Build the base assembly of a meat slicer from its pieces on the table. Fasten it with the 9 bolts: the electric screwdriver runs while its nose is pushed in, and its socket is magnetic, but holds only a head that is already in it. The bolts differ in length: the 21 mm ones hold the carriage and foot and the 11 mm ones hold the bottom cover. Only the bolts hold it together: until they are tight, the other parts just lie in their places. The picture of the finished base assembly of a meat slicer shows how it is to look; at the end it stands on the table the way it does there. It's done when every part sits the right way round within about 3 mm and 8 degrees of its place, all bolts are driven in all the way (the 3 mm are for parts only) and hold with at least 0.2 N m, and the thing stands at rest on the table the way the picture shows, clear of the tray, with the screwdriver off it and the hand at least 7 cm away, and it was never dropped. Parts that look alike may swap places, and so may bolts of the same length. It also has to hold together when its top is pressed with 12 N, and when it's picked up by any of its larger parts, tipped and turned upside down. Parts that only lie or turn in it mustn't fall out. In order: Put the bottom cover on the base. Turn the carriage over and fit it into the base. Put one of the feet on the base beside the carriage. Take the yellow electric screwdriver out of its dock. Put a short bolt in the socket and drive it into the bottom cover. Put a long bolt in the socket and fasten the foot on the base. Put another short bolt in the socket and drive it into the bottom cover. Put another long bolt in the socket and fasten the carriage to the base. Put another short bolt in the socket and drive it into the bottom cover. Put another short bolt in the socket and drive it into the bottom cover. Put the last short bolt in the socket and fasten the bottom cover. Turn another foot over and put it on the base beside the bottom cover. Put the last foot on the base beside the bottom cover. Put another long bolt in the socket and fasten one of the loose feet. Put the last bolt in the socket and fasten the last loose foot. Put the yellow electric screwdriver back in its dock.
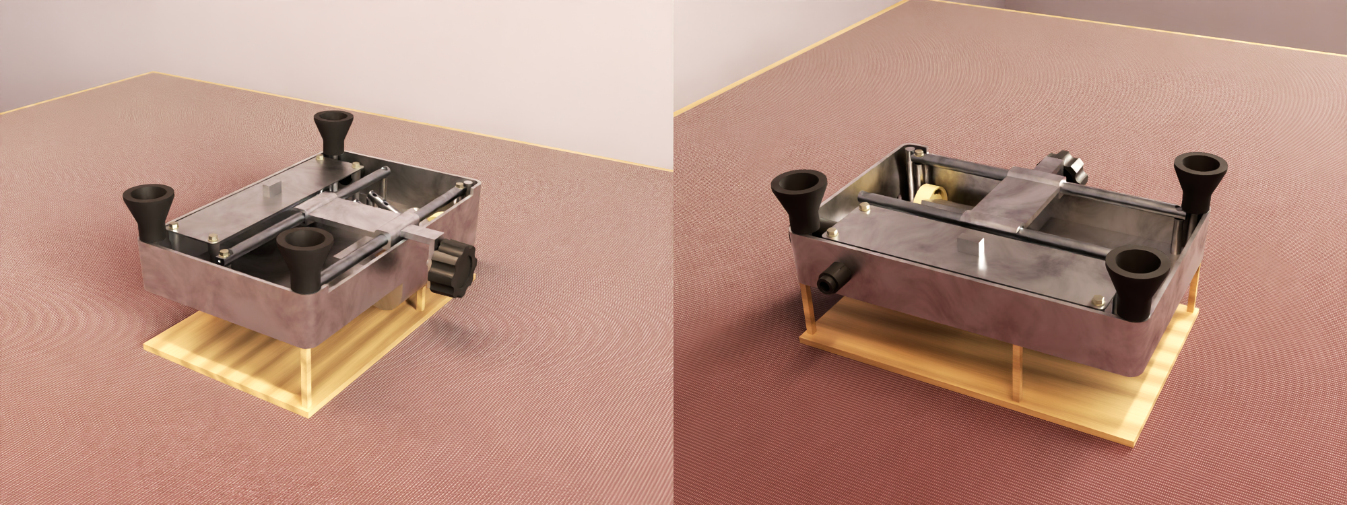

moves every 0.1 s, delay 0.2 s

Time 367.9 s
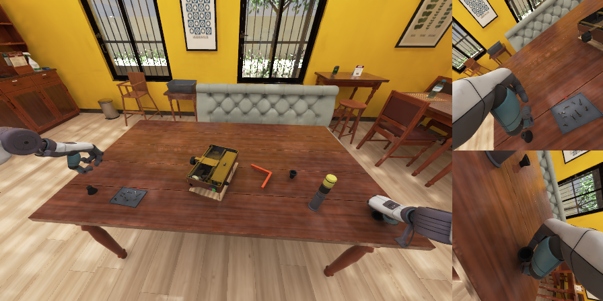C538 R671658334553584515473500596012t521535653i523580655m509554589e673542213 L352618367500600500483500401001t524458633i527426635m509446593e330557229 E500538

Rm500500496
Rm500500496
Rm500500496
Rm500500496
Rm500501497
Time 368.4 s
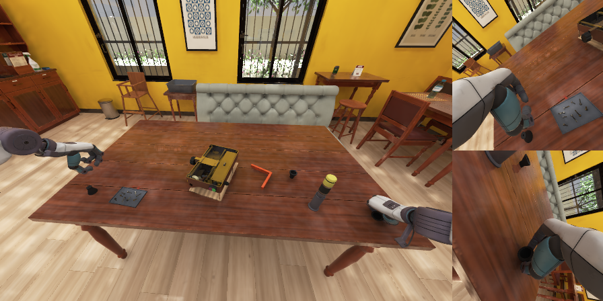C538 R671658334553584515473500596011t522535653i524580655m509554584e673542213 L352618367500600500483500401001t524458633i527426635m509446593e330557229 E500538

Rm500501498
hold
Rm500501499
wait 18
R500499500
R500497500t502511498
R500494500
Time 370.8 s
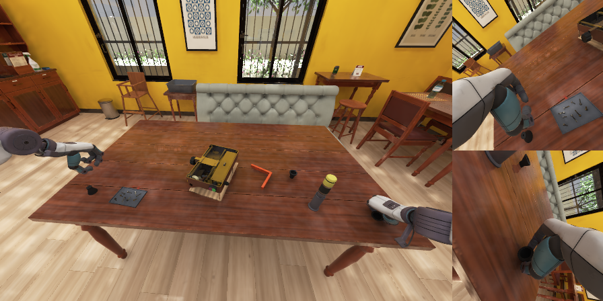C538 R671658334553584515473500596012t522535653i524580655m509556578e673542213 L352618367500600500483500401001t524458633i527426635m509446593e330557229 E500538

R499489500
R498483501
R495479506500500501500
R492477512499501502500
R487480521499501504500
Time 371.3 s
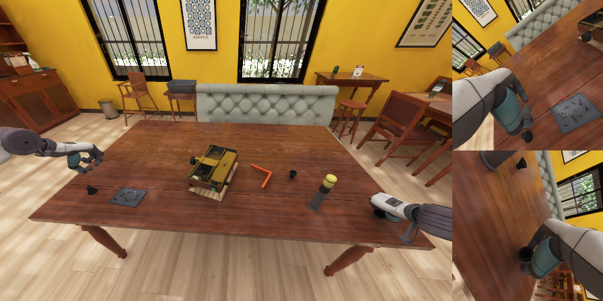C538 R670652334553584515473500596012t522535653i524580655m509556578e673540211 L352618367500600500483500401001t524458633i527426635m509446593e330557229 E500538

R481483529499502506500
R475487536498502507500
R471488539498502508500
R468490540498502509500e496518533
R468489540498503509500
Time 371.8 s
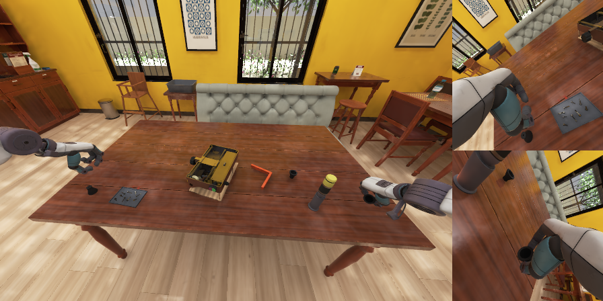C538 R659643350543589511476500597012t522535653i524580655m509556578e673546219 L352618367500600500483500401001t524458633i527426635m509446593e330557229 E500538

R466488540498502509500
R465491537498502509500
R464489538499502508500
R463490537499502508500e489513537
R462490536499503509500
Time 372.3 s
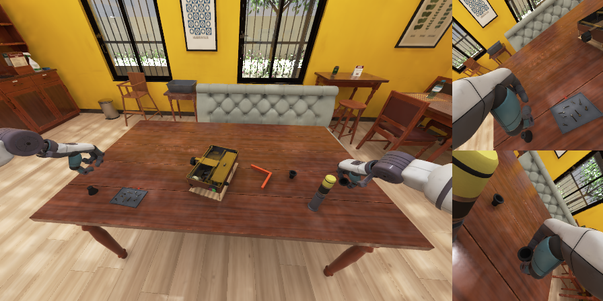C538 R642639368530595506480500598012t522535653i524580655m509556578e670554234 L352619367500600500483500401001t524458633i527426635m509446593e330557230 E500538

R462489535499503509500
R460490534499502509500
R460490533499502509500
R459490533499502509500e483508536
R458491531499502509500
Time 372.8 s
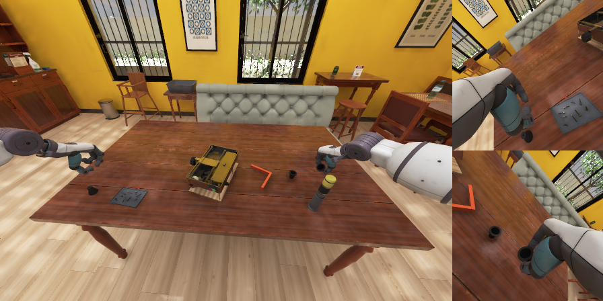C538 R619634388513599502485500599012t522535653i524580655m509556578e661562257 L352619367500600500483500401001t524458633i527426635m509446593e330557230 E500538

R456490530499502508500
R456489529500503509500
R456490527500503509500
R456491526499502509500e479505530
R456491525499502509500
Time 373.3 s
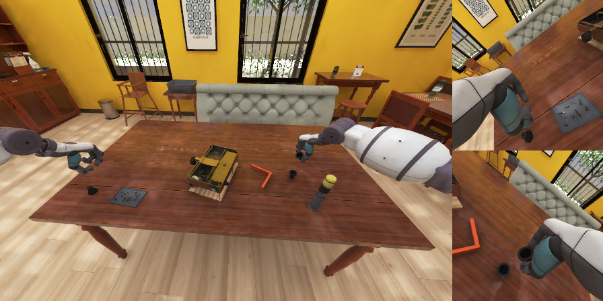C538 R598629402498600500489500599012t522535653i524580655m509556578e653565271 L352618367500600500483500401001t524458633i527426635m509446593e330557230 E500538

R456492524500502508500
R455492522500503508500
R454491521500502509500
R453491520500502509500e476504524
R453492520500502509500
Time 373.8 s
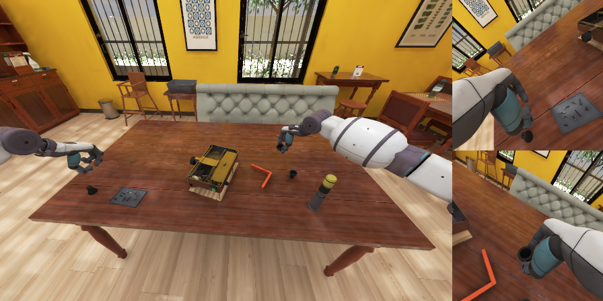C538 R572623415481598498493501600012t522535653i524580655m509556578e638570288 L352618367500600500483500401001t524458633i527426635m509446593e330557230 E500538

R453491519501503508500
R452491516500503508500
R452490515500502509500e474504520
R451491515501502509500
R450492514501503509500
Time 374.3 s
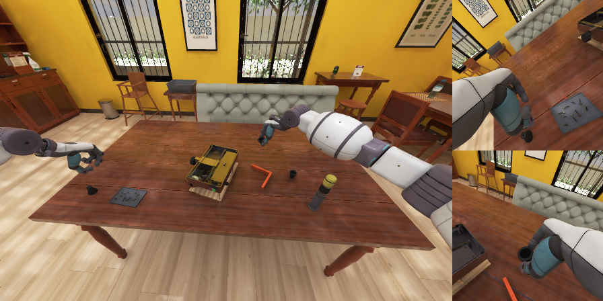C538 R547619425466594498497501600012t522535653i524580655m509556578e625572300 L352618367500600500483500401001t524458633i527426635m509446593e330557230 E500538

R449494512500503509500e472506517
R450495511501502508500
R450496510501502508500
R450501508501502509500e472510513
R449502507501503509500
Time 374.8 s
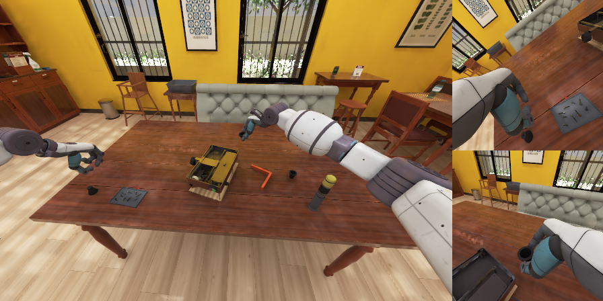C538 R523616431454589500501500600012t522535653i524580655m509556578e613575307 L352619367500600500483500401001t524458633i527426635m509446593e330557230 E500538

R449505506501503509500
R448507505501502509500
R451510504501502508500e470513508
R454511502501503507500
R462514501501502506500
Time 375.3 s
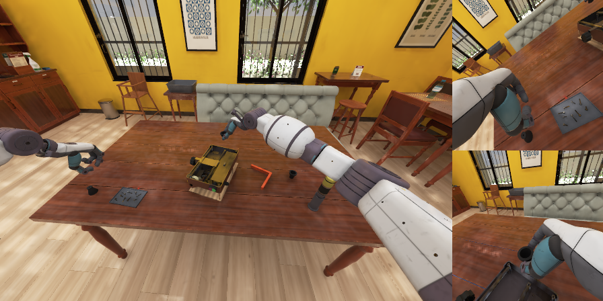C538 R493618434439579503505500600012t522535653i524580655m509556578e594582314 L352619367500600500483500401001t524458633i527426635m509446593e330557230 E500538

R471517501501501505500
R483516502501501504500
R492515501
R497512500
R500508500500501500500
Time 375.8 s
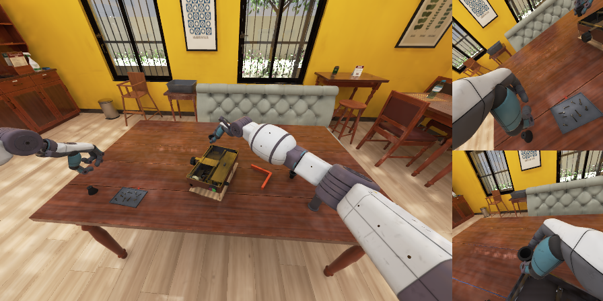C538 R480624435433574505507500600012t522536653i524580655m509556578e585588315 L352619367500600500483500401001t524458633i527426635m509446593e330557230 E500538

hold
hold
R500500500
hold
hold
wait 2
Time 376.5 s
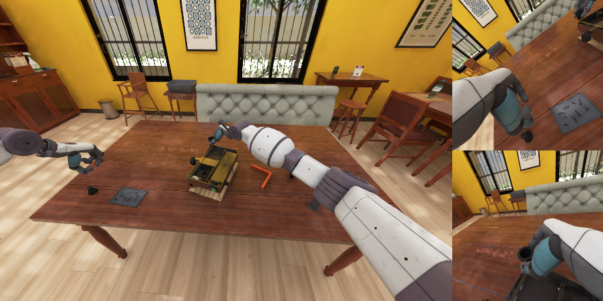C538 R479627435433574505508500600012t522536653i524580655m509556578e584590314 L352619367500600500483500401001t524458633i527426635m509446593e330557230 E500538

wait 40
Rt501511497
hold
hold
hold
hold
hold
hold
hold
hold
hold
hold
hold
hold
hold
hold
hold
hold
hold
hold
R500502500
R500504500499500500500e500498501
R499507500
R499507501
R499506500
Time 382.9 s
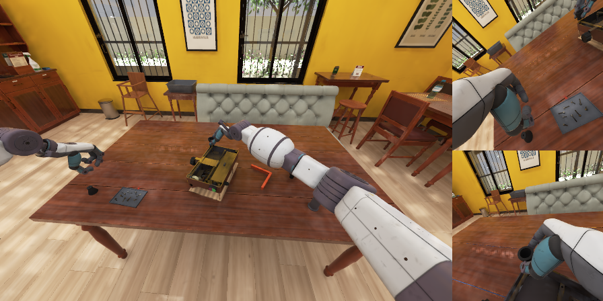C538 R479628435433574505508500600012t522536653i524580655m509556578e584590314 L352619367500600500483500401001t524458633i527426635m509446593e330557230 E500538

R500504500
R500503500
hold
R500501500
hold
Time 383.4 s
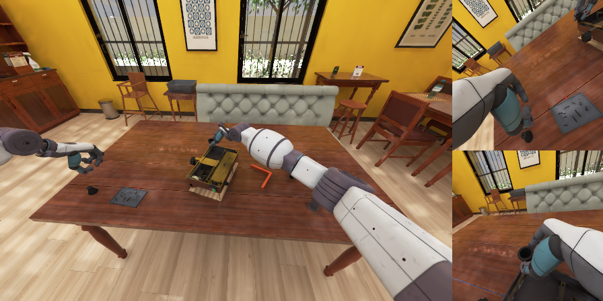C538 R479631435433574505508501600012t522536653i524580655m509556578e583590314 L352619367500600500483500401001t524458633i527426635m509446593e330557230 E500538

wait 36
Rt500506499i500494499
Rt500501500i500499500
Rt500499500i500501500
hold
Rt500499500i500501500
Rt500499500i500501500
Rt500495500i499504500
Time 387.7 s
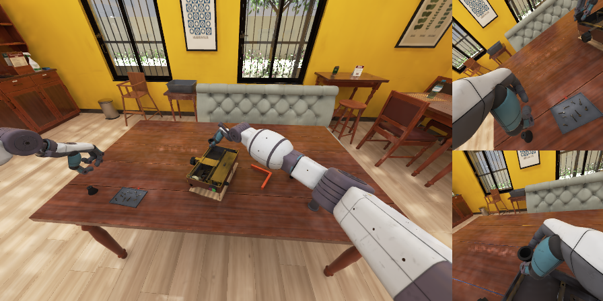C538 R479631435433574505508501600014t522534653i523581655m509556578e583590314 L352619367500600500483500401001t524458633i527426635m509446593e330557230 E500538

Rt500492500i499508500m500499506
Rt500489500i499511500m500498509
Rt500491500i499509500m500498509
Rt499494500i499506500m500500507
Rm500500506
hold
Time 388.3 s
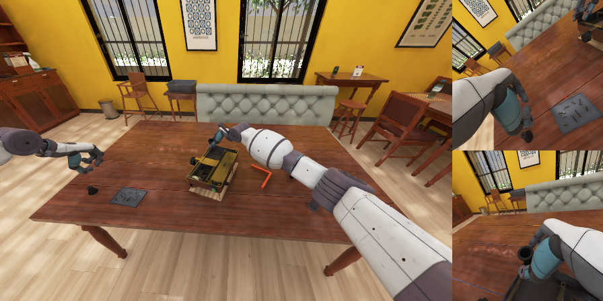C538 R479631435433574505508501600031t522523653i522594655m509554588e583590314 L352619367500600500483500401001t524458633i527426635m509446593e330557230 E500538

hold
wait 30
R501499500
R502497500
R505494499
R507490499
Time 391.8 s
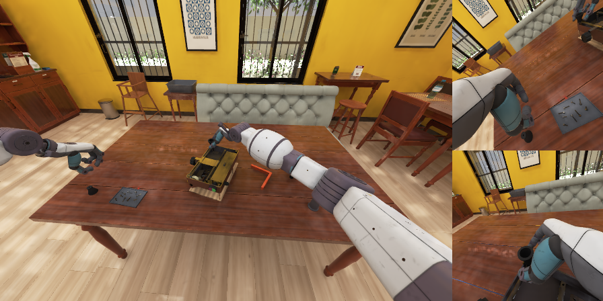C538 R479631435433574505508501600033t521521653i521595655m509554593e583590314 L352619367500600500483500401001t524458633i527426635m509446593e330557230 E500538

R511485498
R513481498
R517478495
R519477492e524489496
R521479490
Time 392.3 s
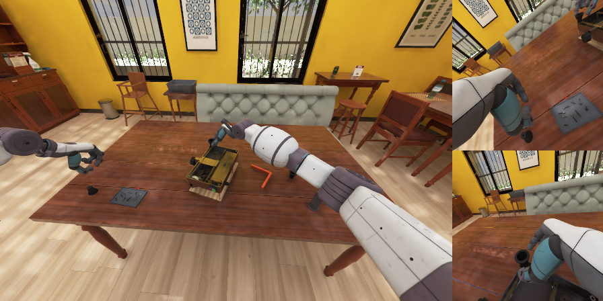C538 R483625434433574505508501600033t521521653i521595655m509554593e588589314 L352619367500600500483500401001t524458633i527426635m509446593e330557230 E500538

R520482489499499501500
R516488490
R510492493
R506496496
R502498498
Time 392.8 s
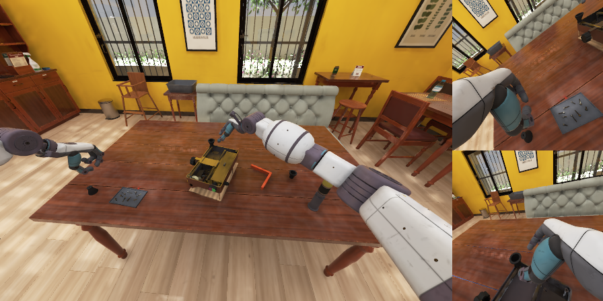C538 R493615429433574504507501600033t521521653i521595655m509554593e600585310 L352619367500600500483500401001t524458633i527426635m509446593e330557230 E500538

hold
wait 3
Rt500499500i500501500m500500501
Rt500493501i502509501m499501512
Rt500481502i505519502m498511536
Rt501476501i509527500m499543555
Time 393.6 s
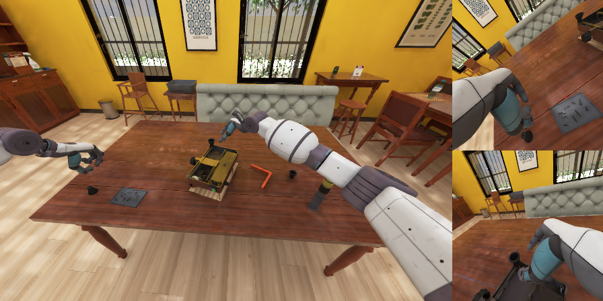C538 R495614428433574504507501600034t521520653i521596655m509554593e601585310 L352619367500600500483500401001t524458633i527426635m509446593e330557230 E500538

Rt501475498i508521498m501570547
Rt500483496i507514497m502563524
Rt500490497i504508498
Rm501513499
Rt500498500
